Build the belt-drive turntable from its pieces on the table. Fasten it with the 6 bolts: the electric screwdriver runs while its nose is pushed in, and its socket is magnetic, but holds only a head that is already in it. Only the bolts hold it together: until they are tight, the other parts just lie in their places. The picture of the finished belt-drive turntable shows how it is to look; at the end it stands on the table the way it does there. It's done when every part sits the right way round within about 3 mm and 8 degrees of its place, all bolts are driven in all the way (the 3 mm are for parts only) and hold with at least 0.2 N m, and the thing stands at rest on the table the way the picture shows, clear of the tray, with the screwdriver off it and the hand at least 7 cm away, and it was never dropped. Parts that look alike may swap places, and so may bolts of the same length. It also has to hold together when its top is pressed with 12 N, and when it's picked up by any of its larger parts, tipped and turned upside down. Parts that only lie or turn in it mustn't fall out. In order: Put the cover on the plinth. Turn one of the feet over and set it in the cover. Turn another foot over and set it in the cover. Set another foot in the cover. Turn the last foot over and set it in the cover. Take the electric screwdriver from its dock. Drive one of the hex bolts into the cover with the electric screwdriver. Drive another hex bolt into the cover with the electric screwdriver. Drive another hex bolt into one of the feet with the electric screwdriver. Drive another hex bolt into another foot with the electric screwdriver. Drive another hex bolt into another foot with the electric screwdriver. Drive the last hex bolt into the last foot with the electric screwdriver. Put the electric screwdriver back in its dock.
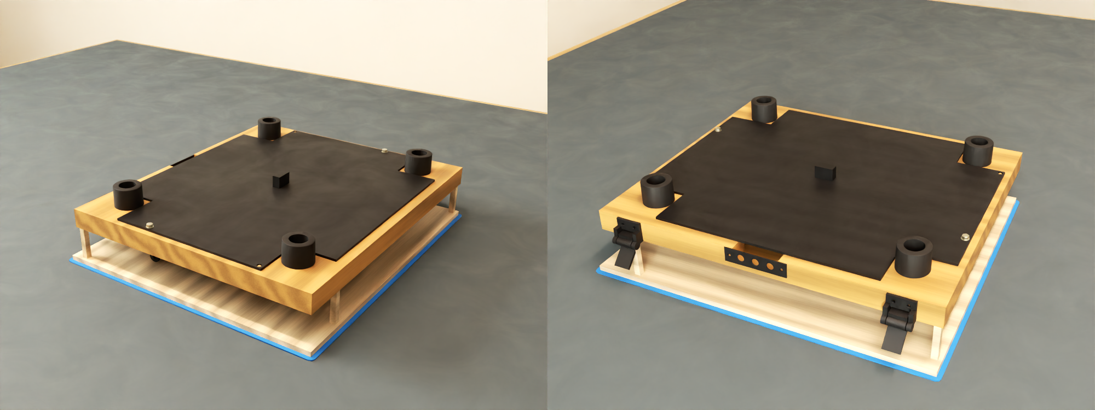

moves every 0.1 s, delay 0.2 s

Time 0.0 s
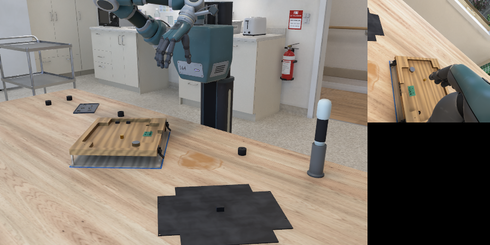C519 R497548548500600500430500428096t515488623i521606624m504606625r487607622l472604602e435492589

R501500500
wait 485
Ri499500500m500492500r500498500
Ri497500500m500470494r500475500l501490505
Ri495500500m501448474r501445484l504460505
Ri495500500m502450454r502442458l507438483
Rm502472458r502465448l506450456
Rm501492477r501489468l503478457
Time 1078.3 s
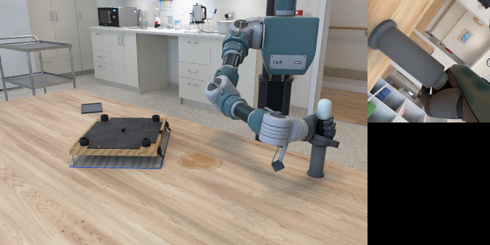C519 R611589470596509475524514596000t535565602i520538567m506537567r490533563l478532559e534572535

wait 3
R501500501500500500500t499500501i500500502m500502499r500502498l500504497
Rt499490509i500497521m500501506r500502501
Rt494465523i501513548m499511535r500502520l500501507
Rt487445522i503549556m499539553r497528551l499509532
Rt487444511i504564536m496559546r496561554l496540546
R502500501t488462500i500546508m497550521r497570532l490567531
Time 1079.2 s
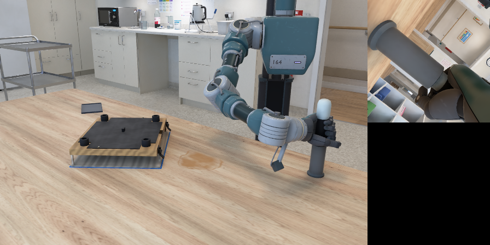C519 R610589470596509474524514596000t533542620i520541605m508541592r490533577l478532566e534572535

Rt491477495i498521496m502532503l495556509
Ri498510497m501516499r501517498l501529495
Rr501505499l503510495
Rl502506497
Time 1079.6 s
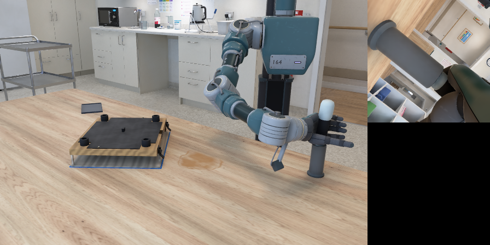C519 R610589470596510474524514596093t517492624i521599626m503601626r487604622l470597606e534572535

hold
hold
R497499502
R488499505
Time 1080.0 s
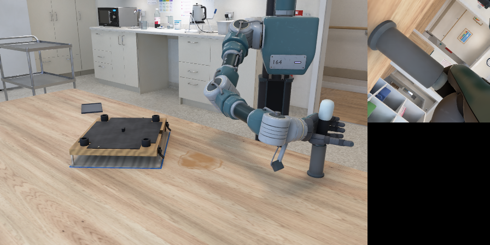C519 R610589470596510475524514596096t515488623i521605624m504606625r488607622l472603603e534572535

R478498507
R471496508
R469493508500499500500
R470492509
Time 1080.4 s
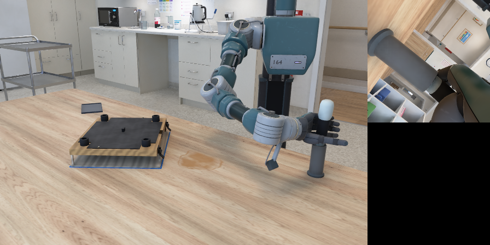C519 R602588472596509474524514596096t515488623i521606624m504606625r488607622l472604603e528573538

R472488508
R473485508
R477484507
R482487505
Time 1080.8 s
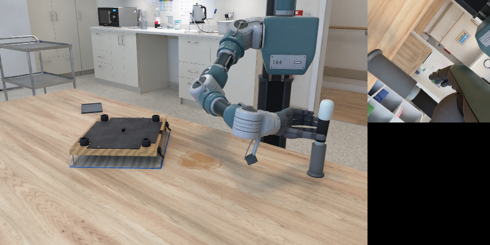C519 R589583476596510475524514596096t515488623i521606624m504606625r488607622l472604603e519571542

R490492503
hold
R500499501
hold
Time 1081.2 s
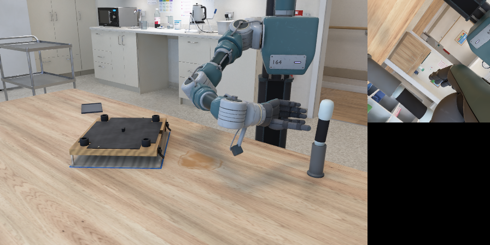C519 R584580477596510475523514596096t515488623i521606624m504606625r488607622l472604603e515570544

hold
hold
hold
hold
